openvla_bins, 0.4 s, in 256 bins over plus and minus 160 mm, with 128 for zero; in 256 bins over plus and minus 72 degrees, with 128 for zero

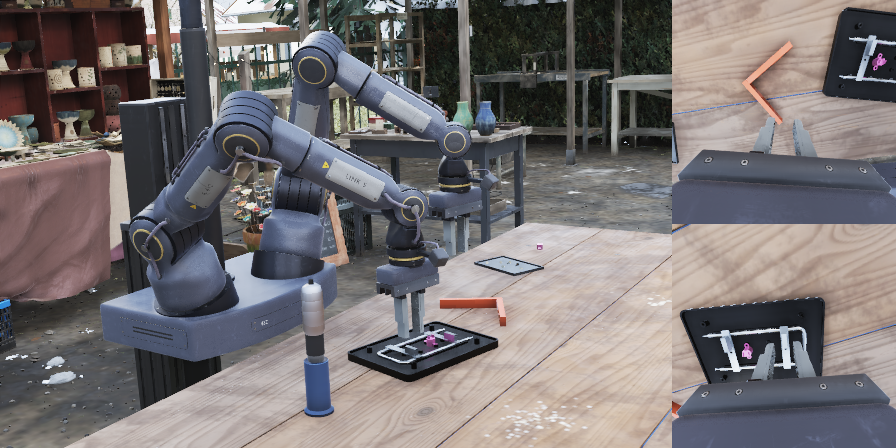R 133 186 1567, 7 98 20, -77 18 -62, 26. L 249 49 1807, 6 98 21, -76 18 -62, 26. Base. Camera 583, -6 -98 -21

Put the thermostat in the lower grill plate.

128 123 127 128 128 128 60 128 128 128 128 128 128 60 128 128 128
